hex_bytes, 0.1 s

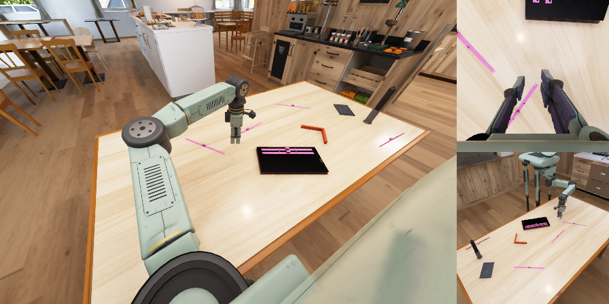R 33 475 571, 0 100 1, 4 1 -100, 30. Base. Head -30 45. Camera 575, 0 71 71, 100 0 0

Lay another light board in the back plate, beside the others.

70D7A98307F4802688BF9800800800800800
